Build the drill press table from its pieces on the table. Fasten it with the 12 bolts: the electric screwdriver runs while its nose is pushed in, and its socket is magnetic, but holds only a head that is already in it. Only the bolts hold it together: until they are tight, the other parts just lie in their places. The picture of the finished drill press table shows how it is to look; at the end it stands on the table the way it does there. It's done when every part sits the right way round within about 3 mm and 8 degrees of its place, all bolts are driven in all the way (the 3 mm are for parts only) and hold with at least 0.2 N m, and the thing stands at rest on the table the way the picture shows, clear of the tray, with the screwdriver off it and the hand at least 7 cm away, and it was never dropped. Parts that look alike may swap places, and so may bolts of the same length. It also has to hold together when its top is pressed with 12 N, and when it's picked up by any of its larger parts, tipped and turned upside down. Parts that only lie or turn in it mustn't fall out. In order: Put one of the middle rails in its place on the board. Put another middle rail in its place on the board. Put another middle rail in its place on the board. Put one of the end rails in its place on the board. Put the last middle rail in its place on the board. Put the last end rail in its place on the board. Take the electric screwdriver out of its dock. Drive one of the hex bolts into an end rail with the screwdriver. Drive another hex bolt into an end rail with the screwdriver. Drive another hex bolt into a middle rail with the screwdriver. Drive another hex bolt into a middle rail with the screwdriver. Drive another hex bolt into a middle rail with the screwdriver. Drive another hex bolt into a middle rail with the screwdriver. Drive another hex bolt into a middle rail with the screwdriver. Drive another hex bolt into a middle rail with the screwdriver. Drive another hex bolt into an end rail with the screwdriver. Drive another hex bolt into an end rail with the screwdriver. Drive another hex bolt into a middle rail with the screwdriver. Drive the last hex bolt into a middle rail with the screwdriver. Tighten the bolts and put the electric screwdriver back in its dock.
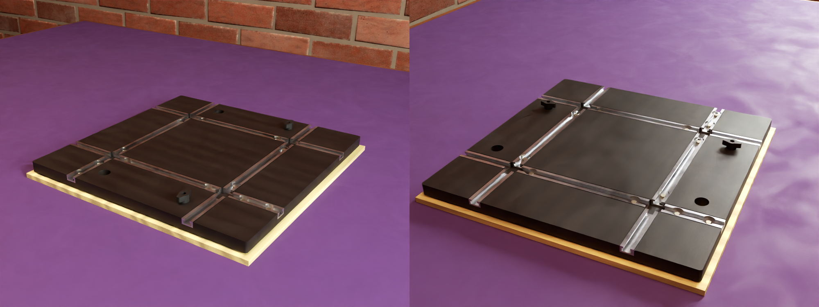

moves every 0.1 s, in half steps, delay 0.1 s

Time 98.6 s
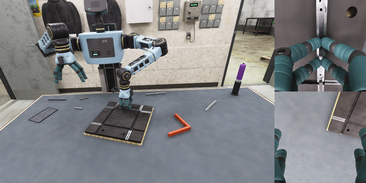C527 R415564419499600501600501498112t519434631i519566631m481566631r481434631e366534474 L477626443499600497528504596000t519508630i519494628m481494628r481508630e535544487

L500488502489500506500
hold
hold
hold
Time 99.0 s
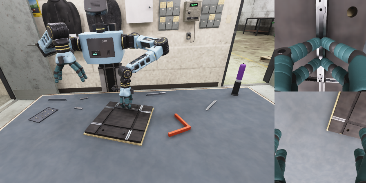C527 R415564419499600501600501498112t519434631i519566631m481566631r481434631e366534474 L477625443496600491528510596000t519508630i519494628m481494628r481508630e538543490

hold
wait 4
L498498502498500500500
hold
hold
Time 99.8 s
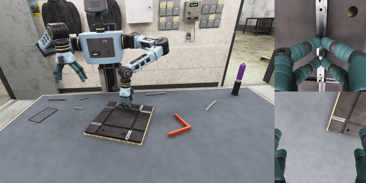C527 R415564419499600501600501498112t519434631i519566631m481566631r481434631e366534474 L477625443496599491528510596000t519508630i519494628m481494628r481508630e538543490

hold
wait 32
L499500504502500500500
L499502504504500499500
L499504504505500497500
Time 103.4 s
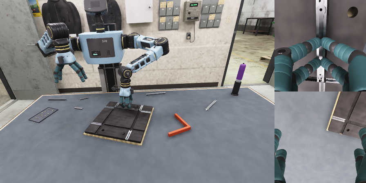C527 R415564419499600501600501498112t519434631i519566631m481566631r481434631e366534474 L477625443496599491528510596000t519507630i519494629m481494628r481508630e538543490

L499504504
L499504504
L499506504
hold
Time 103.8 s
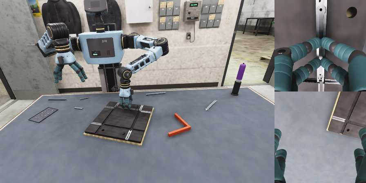C527 R415564419499600501600501498112t519434631i519566631m481566631r481434631e366534474 L477626443497600493528508596000t519507630i519494629m481494628r481508630e537543489

L499502504
L499500504
hold
L499498504504500499500
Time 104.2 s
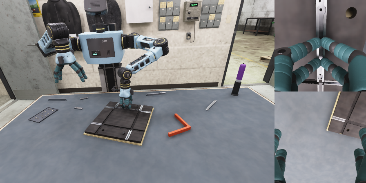C527 R415564419499600501600501498112t519434631i519566631m481566631r481434631e366534474 L477626444497600493528508596000t519507630i519494629m481494628r481508630e537544489

L498498502511500496500
L498500498517500495500
L499502496522500494500
L498502498518500493500
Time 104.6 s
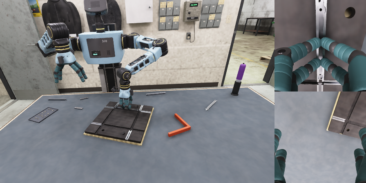C527 R415564419499600501600501498112t519434631i519566631m481566631r481434631e366534474 L477627444499600499528501596000t519507630i519494629m481494628r481508630e536544488

L496502499511500496500
L498504500
L498504502
hold
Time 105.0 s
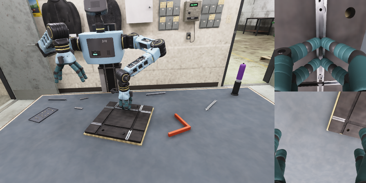C527 R415564419499600501600501498112t519434631i519566631m481566631r481434631e366534474 L477627443501600506528494596000t519507630i519494629m481494628r481508630e532545485

hold
L500500502
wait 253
Lt500489494i500514492m500514492r500484491
Lt500497498i500506497m500505497r500493496
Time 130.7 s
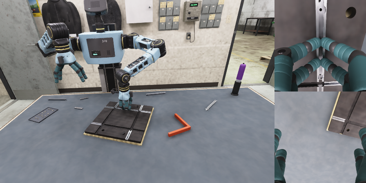C527 R415564419499600501600501498112t519434631i519566631m481566631r481434631e366534474 L477628443501600506528494596000t519507630i519494629m481494628r481508630e532545485

Lt500507500i500493501m500493501r500505500
Lt500512502i500487503m500487503r500512502
Lt500511502i500487503m500487503r500512502
Li500489502m500489502
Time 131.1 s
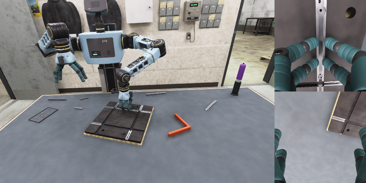C527 R415564419499600501600501498112t519434631i519566631m481566631r481434631e366534474 L477627443501600506528494596011t519515631i519488630m481489629r481514630e532545485

Li500491501m500490502
Li500492501m500491502
Li500493501m500492502
L500500502i500494502m500492502
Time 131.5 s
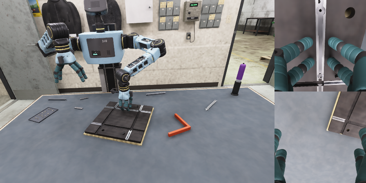C527 R415564419499600501600501498112t519434631i519566631m481566631r481434631e366534474 L477627443501600506528494596022t519519631i519481630m481482630r481519631e532545485

L500498502m500492502
L498490500
L498480500
L500468500i500501500m500498501
L500458502i500503499m500504500
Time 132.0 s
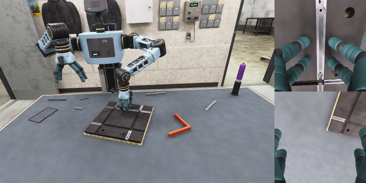C527 R415564419499600501600501498112t519434631i519566631m481566631r481434631e366534474 L477626443501600506528494596027t519519631i519476632m481476632r481520631e533544485

L500456502i500504499m500505499e502478500
L498460502
L498466502
L498474502
